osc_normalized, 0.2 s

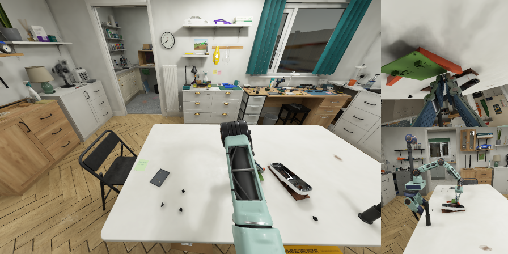R 560 -309 44, -20 -73 -65, 96 -27 0, 6. Base. Head 1 33. Camera 9 136 725, 84 1 -54, 1 -100 0

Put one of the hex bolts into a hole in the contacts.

[0.005, 0.015, -0.004, -0.193, 0.060, -0.002, 0.91, 0.000, 0.000, 0.000, 0.000, 0.000]
